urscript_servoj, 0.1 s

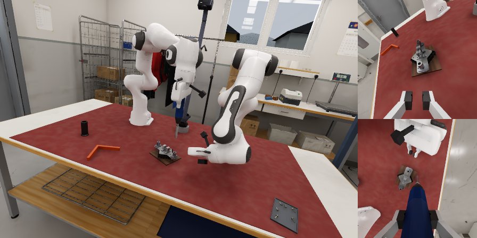R joints 40 15 6 95 -2 71 -43, 503 95 360, -1 -1 -100, 100 -1 -1, 34. L joints -11 25 12 133 64 70 -3, 480 187 110, -25 -88 -40, -80 42 -42, 15. Camera 1262 304 576, -90 -25 -35, -31 94 13
servoj([0.7058, 0.2598, 0.1043, 1.6525, -0.0265, 1.2438, -0.7508]) # right
rq_move(145) # right
servoj([-0.1867, 0.4314, 0.2161, 2.3269, 1.1242, 1.2147, -0.0523]) # left
rq_move(206) # left

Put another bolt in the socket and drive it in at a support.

servoj([0.7032, 0.2674, 0.1043, 1.6344, -0.0313, 1.2488, -0.7549]) # right
rq_move(178) # right
servoj([-0.1985, 0.3810, 0.1938, 2.3292, 1.0265, 1.1375, -0.3165]) # left
